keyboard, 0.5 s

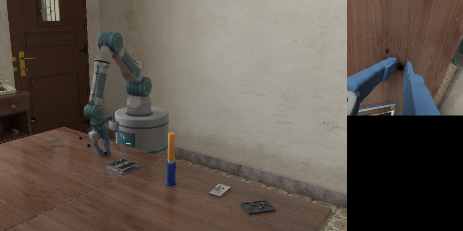R -347 730 1885, 21 96 20, 70 -29 66, 21. Base. Camera 1505, 0 27 96, 100 -1 0

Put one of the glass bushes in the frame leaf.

> d1 r1 x21
